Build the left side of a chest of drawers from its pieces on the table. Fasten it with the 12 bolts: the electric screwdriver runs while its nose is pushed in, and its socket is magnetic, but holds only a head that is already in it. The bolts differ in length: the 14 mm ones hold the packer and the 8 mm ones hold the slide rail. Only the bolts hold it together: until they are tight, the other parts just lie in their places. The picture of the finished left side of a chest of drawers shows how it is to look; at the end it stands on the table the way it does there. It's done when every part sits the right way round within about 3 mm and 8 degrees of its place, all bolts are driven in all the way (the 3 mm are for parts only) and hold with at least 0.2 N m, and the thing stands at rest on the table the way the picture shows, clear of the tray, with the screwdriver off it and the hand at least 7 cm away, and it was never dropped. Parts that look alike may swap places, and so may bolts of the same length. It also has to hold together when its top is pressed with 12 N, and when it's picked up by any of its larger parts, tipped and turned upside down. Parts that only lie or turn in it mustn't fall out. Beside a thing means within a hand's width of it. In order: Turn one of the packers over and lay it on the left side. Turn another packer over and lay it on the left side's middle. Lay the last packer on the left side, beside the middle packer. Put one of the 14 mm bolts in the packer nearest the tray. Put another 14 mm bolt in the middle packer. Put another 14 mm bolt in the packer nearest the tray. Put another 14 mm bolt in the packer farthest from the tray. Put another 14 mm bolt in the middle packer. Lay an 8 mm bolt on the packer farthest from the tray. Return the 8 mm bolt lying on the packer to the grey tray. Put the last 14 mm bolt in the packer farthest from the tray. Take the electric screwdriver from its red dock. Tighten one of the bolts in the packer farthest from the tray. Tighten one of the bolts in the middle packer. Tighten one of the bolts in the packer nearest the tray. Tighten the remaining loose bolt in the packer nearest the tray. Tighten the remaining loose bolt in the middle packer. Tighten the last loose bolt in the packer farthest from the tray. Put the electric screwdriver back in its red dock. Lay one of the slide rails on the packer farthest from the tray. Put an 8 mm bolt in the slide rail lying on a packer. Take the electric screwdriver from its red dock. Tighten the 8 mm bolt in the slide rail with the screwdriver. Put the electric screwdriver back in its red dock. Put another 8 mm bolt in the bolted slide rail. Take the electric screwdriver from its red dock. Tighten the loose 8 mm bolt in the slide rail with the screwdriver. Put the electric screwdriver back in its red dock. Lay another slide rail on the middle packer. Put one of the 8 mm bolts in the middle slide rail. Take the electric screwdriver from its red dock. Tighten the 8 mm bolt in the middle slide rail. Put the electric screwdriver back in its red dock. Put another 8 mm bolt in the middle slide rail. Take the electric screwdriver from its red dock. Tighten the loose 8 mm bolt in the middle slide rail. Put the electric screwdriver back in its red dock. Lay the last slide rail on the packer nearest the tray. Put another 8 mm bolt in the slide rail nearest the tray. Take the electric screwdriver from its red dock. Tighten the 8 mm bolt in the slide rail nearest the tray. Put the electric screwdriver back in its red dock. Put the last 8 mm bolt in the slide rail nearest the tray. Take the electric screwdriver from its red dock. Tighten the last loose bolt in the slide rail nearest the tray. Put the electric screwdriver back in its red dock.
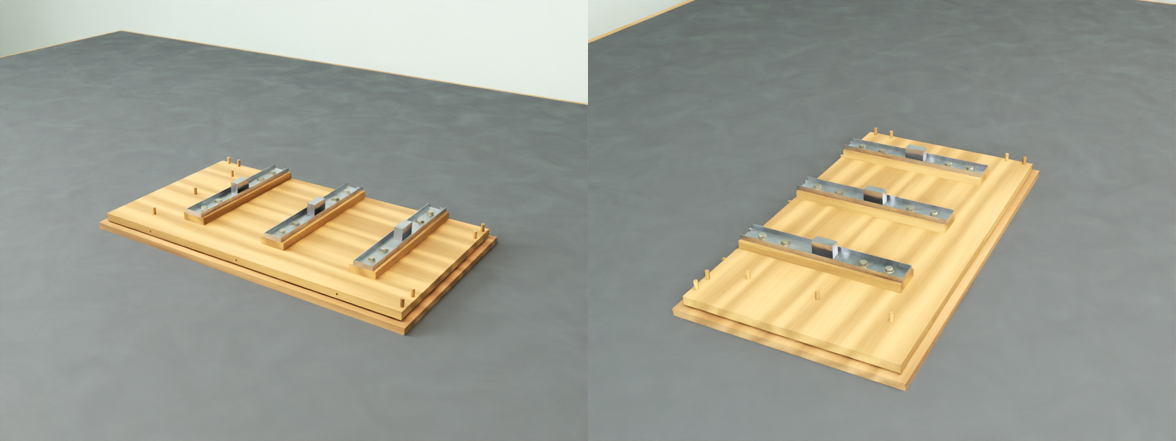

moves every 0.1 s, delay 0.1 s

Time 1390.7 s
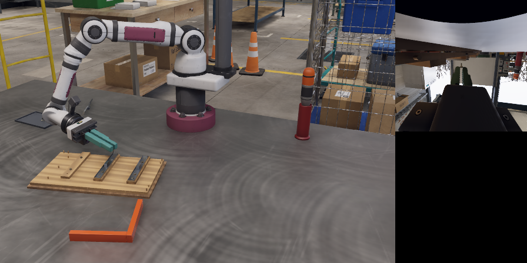C524 R442629505580519443559492580005

hold
hold
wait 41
R501501500
R501502500
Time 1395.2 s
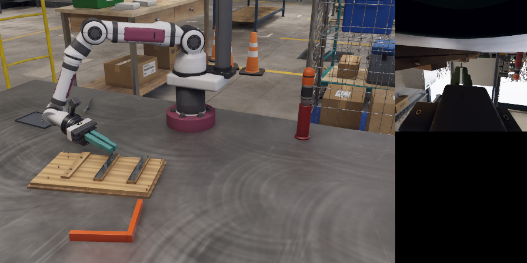C524 R442629505580519443559492580005

R501503500
R500503500
R500503500
hold
